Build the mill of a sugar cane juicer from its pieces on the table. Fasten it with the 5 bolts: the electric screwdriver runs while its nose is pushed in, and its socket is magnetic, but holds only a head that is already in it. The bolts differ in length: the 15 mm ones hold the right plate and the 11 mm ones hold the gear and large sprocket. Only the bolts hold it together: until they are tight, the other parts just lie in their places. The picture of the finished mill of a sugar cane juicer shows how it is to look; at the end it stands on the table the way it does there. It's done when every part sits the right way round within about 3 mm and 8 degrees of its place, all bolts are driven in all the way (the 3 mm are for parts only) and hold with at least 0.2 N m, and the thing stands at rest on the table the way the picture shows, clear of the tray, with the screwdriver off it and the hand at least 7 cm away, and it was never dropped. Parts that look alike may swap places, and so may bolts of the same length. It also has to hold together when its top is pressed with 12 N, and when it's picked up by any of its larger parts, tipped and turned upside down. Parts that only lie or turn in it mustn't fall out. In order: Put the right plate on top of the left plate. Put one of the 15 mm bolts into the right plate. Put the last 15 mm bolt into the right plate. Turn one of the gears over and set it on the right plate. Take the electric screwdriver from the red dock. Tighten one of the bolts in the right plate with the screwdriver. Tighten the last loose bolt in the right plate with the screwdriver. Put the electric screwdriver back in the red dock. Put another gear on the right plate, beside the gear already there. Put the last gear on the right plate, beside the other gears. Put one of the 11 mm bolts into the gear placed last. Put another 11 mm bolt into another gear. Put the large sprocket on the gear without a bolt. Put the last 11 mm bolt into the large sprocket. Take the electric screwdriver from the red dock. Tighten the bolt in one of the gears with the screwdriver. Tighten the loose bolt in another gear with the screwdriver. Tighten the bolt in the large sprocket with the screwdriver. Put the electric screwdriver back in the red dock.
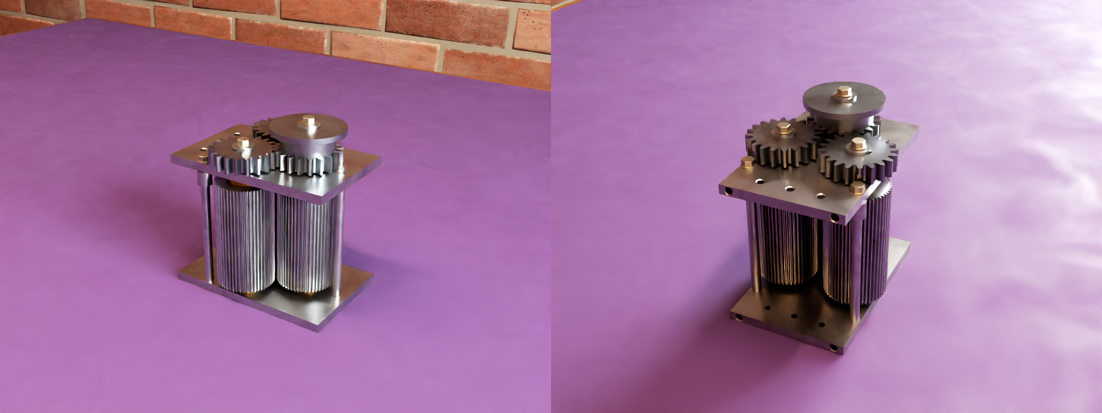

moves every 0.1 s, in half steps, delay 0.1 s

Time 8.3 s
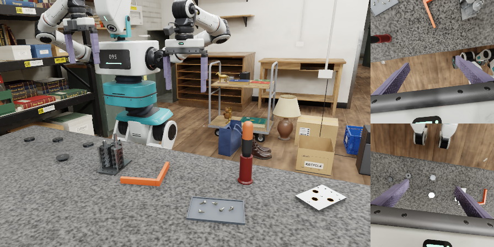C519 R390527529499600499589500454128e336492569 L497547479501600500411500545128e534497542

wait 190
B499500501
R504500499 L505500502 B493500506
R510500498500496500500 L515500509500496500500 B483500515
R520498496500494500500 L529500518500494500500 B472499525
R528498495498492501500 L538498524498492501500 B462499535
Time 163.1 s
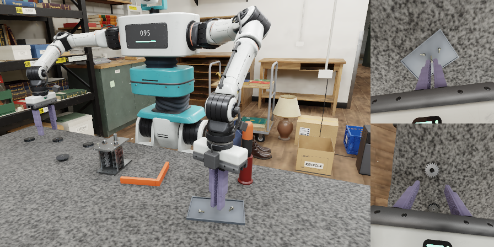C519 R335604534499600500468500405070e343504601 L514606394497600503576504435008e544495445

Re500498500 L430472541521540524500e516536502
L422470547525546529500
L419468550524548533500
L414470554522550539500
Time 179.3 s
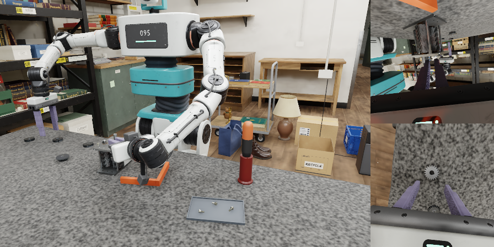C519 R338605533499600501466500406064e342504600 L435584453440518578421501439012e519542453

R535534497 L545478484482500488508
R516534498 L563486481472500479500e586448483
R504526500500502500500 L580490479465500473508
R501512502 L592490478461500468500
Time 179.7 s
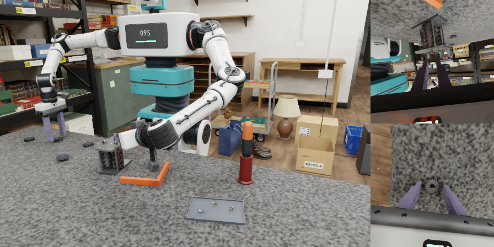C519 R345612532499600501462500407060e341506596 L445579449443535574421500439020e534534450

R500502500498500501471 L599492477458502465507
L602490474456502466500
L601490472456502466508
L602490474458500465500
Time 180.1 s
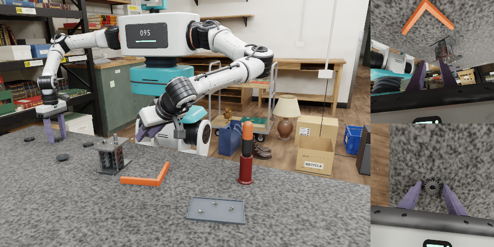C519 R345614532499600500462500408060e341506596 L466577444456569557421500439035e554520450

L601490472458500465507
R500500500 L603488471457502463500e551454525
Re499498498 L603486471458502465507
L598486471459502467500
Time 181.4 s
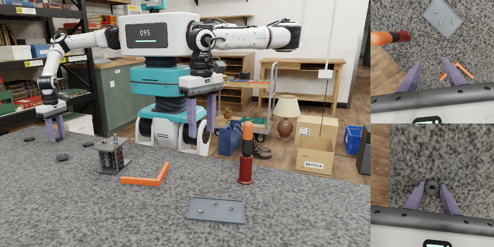C519 R345614532499600500462500408043e341506596 L509571431500600500421500438060e576503463

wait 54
R500494500 L494500502501504502500
R500476500 L478498509506512509500
R502462495499506496500 L458496519509522518500
R512458487496516491500 L438492527511532528500
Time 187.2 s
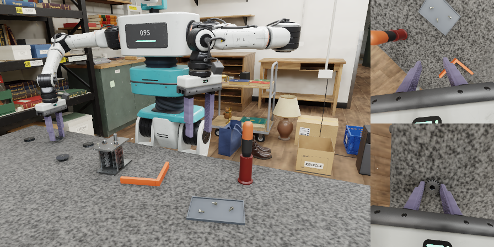C519 R345611532499600500461499408043e341505597 L505571433495600503418498443060e576504462

R521462478494528485500 L420488532511538537500
R531466470494540479500 L412488533510542541500
R541468462493548473500 L412486533507542545500
R545466456495552467500 L416484532504540546500
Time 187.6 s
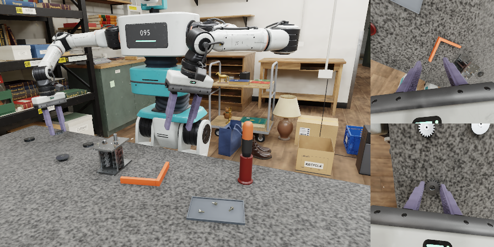C519 R351603527511599494440502420043e342504599 L488569439471594516408477469060e575505461

R546464458497552465500 L418482533502540547500
R546464458498552464500 L417482534498538548500
R546464458502552462500 L416482532497536551500
R546464458506550461500 L418482531495534552500
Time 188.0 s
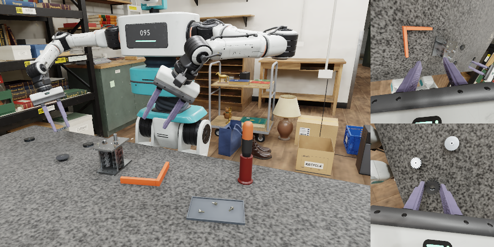C519 R362595517533593484416521450043e342504598 L469565447446579529416445496060e573509460

R546464458508548460500 L418482531491532553500
R546464458510546459500 L420482532487528553500
R543464461513546458500 L422480531486524555500e478538494
R542462459516544455500 L420480530486522555500
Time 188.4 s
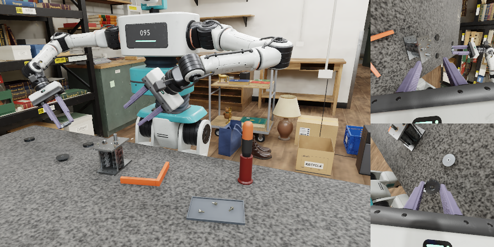C519 R373586508552581474415550484043e341504596 L451561453427556539446418517060e569516459

R541462458518540454500 L420480530484520556500
R542462459521538455500 L419476529482516557500
R544462460521536455500 L423476529480512558500
R544462460522534452500e495502476 L428476531479508556500
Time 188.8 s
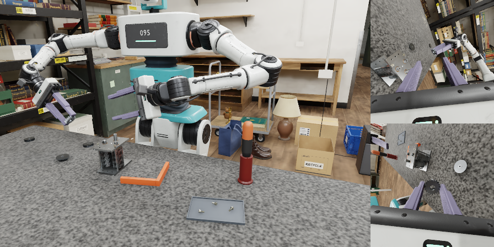C519 R383577498569564466437576518043e340506592 L433556460415527545488406533060e561529458

R542460459525532451500 L435478526482506551500
R539458458527528450500 L448484521487502538500e457556515
R540460460529524449500 L465490514491500525500
R542460459529522449500 L483494507494500513500
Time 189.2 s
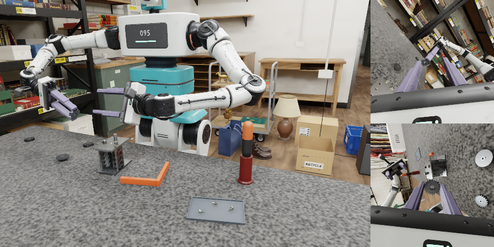C519 R392568489581543460476586545043e339507586 L419552465412503547520412544060e550545461

R542460459531520449500
R540460460533516448500 L502500499
R538460461533512448500
R539460463531510449500
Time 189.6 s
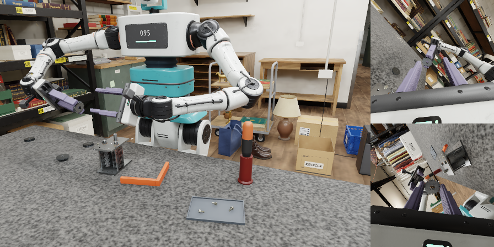C519 R400558479588520456516574566043e339511578 L418552465412501547523414545060e548547462

R535464464529508454500
R526474472523504465500
R514482481514502477500
R507492491506500487500
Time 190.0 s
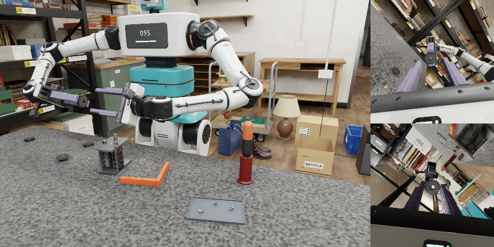C519 R407551472589501454539551577043e339515571 L418552465412501547523414545060e548547462

hold
R500500500500500500500
hold
hold
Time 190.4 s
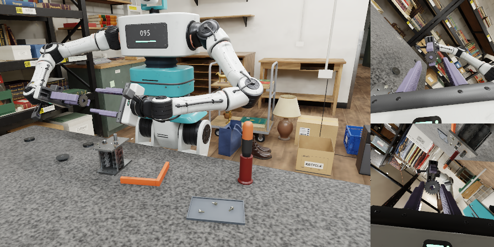C519 R407551471589499454541548578043e340517569 L418552465412501547523414545060e548547462

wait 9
L496500501
L483502507
L470504512
L463504519
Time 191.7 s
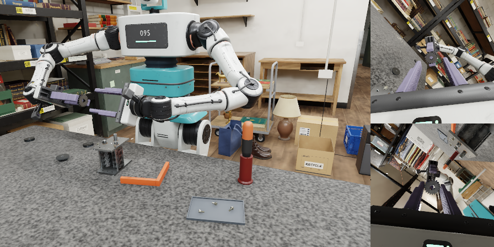C519 R407551471589499454540548578043e340517569 L417552466412501547523414545060e547547462

L461504520501498497500
L464502517
L467500515
L471500514
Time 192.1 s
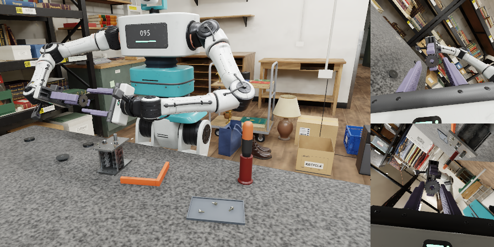C519 R407551471589499454540548578043e340517569 L409552470411501546522413545060e541549461

L477500512e482498492
Re499492498 L488500507
hold
hold
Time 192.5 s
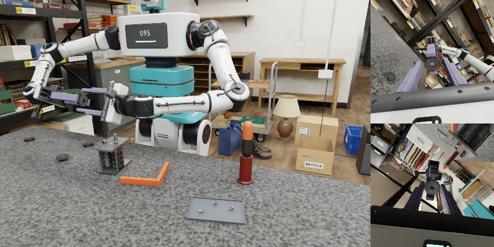C519 R407551471589499454540548578043e340516569 L404553472411501546522413545060e537549460

L500502500500500500470
hold
hold
hold
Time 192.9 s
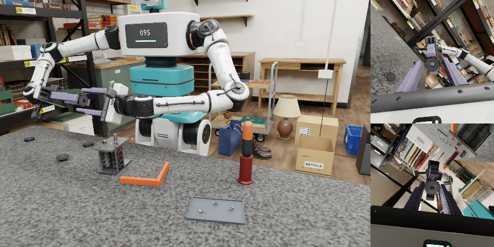C519 R407551471589499454540548578043e340516569 L404553472411501546522413545057e537549460

hold
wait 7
R500500500500500500519
hold
R500498500
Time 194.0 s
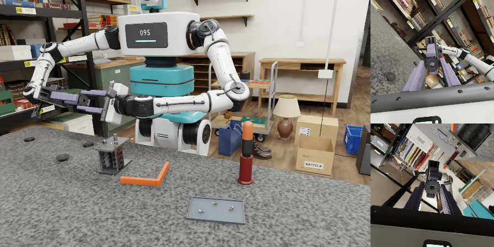C519 R407551471589499455540548578043e340516569 L404553472411501546522413545043e537549460

hold
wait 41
L502500499
R487500510 L514500492
R467500520 L530500484
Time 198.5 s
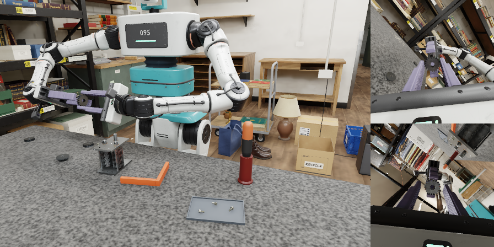C519 R407550471589499455540548578062e340516569 L404553472411501546522413545043e537549460

R451504528501500504500 L540506482498500490500
R446510533503500507500 L543514485495500476500
R444520538508500514500 L534522493493500462500
R444530544512500523505 L522530500493498451500
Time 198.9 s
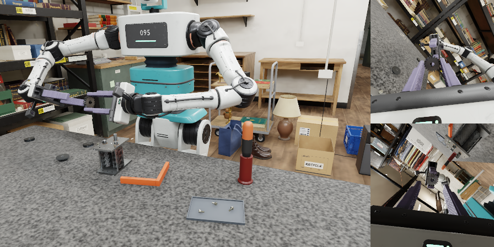C519 R398552477589502454539548578062e339514575 L412554469412510546514413546043e544544459

R443544551518500534500 L516534502491496445500
R437554558521500541500 L518536501489494442500e479388448
R432558562522498543500 L522534500489492440500
R429560565524498544500 L524534497489490440500
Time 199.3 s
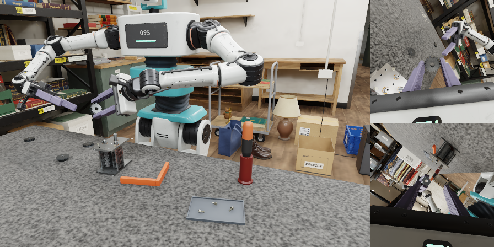C519 R385561488585528456528546584067e339507585 L416562469422546541478417552043e544523448

R427562566524500544500 L527534498487486441500
R426560567522500545500 L527532498484484440500
R426558569522498545500 L527530498482484440500
R426556569525500546500 L528530495481482443500e408434496
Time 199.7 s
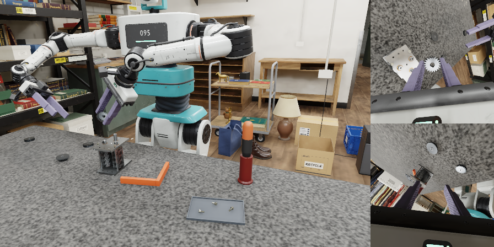C519 R369575502570561464514538591067e341504595 L423569469448580528441442556043e532504442

R426554569525500546500 L530528494480482445500
R426554567522498545504 L530524494479482448500
R426554567522498545500 L525520498482484455500
R424552569525500546500 L517518500484488466500
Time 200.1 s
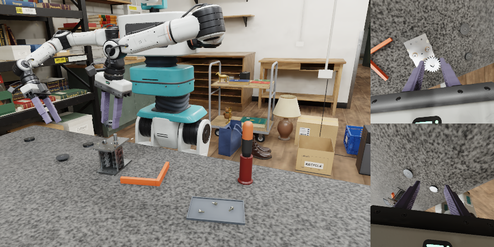C519 R353588517545586477503524597067e343502601 L430575467483598509417481552043e511492443

R424548569522500545500 L511524500489492478500
R428544568522500543500 L504530500e475504508
R443536556519500536500 L503524501499500498500
R458524541515500526500
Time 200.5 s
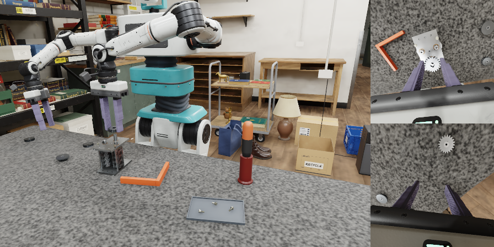C519 R336599533514599493498507600071e344503606 L432580467501600501412501547043e499490446

R475514523508500514500
R492506507502500506503
hold
hold
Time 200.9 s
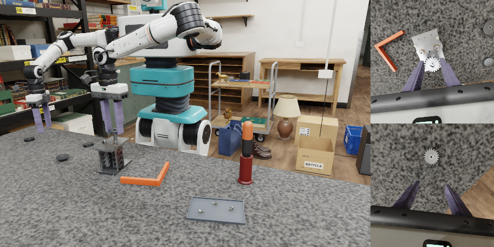C519 R330603539501600500498501600071e345503607 L432582467501600500412501547043e499490446

hold
R500500500500500500495
hold
hold
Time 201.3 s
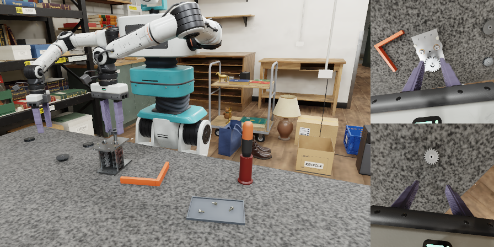C519 R330603538501600500498500600074e345503607 L432582467501600500412501547043e499490446

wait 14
L498502501500498500500
hold
L500504500
hold
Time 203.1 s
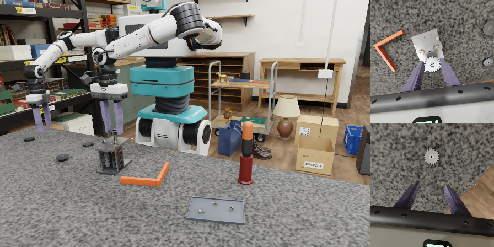C519 R330603538501600500498500600069e345503607 L432582467501600501411501547043e499491446

L500502500
L498502501
hold
L500502500
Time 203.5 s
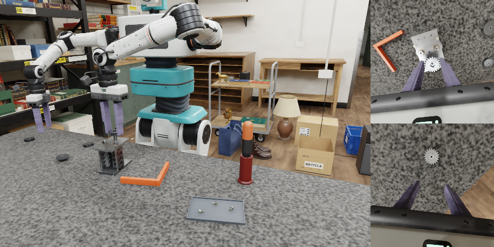C519 R330603538501600500498500600069e345503607 L432583467501600501412501547043e499491446

L502500499
L502500499
L502500499
hold
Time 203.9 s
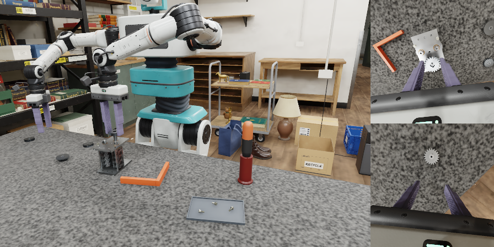C519 R330603538501600500498500600069e345503607 L432583467501600500412501547043e499491446

L501500502
L498502501
hold
L500506500
L498510501
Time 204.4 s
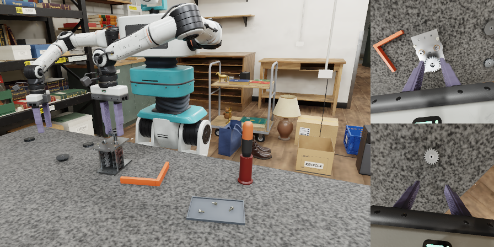C519 R330603538501600500498500600069e345503607 L432583467501600500412501547043e498491446

L500510500
L500510500
L500510500
L498510501
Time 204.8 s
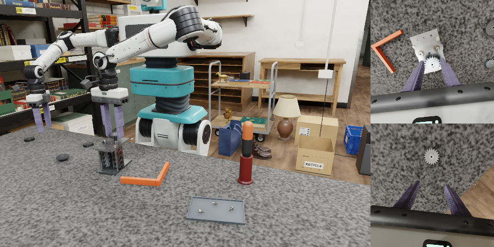C519 R330603539501600500498500600069e345503607 L432586467501600501412501547043e498493446

L501510502
L501508502
L501506502
L501506502
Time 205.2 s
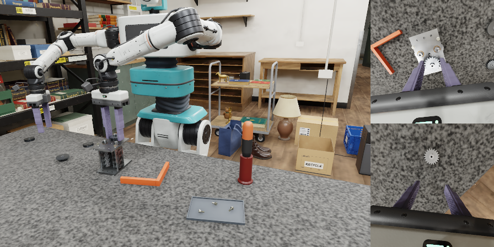C519 R330603538501600500498500600069e345503607 L432588467501600500411501547043e498494446

hold
L500504500
hold
hold
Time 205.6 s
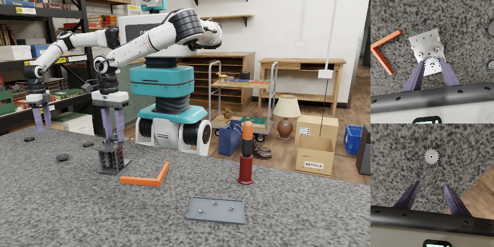C519 R330603538501600500498500600069e345503607 L432589467501600500412501547043e498495446

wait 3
L501498502500500500514
L501498502500500500508
hold
L500500500
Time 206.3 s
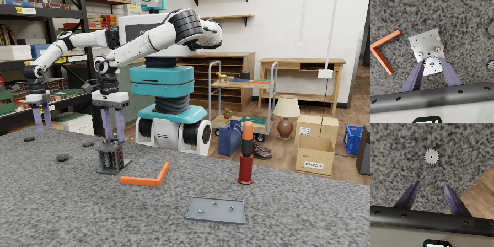C519 R330603538501600500498500600069e345503607 L432589467501600500412501547056e498495446

hold
hold
L500500500
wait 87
L500494500
L500476500
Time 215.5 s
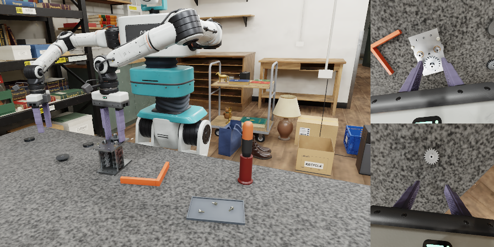C519 R330603538501600500498500600069e345503607 L432589467501600500412501547051e498495446

L504460499500498500500
L517452495499492498500
L535456490498484494506e527464498
L553470483497474493500
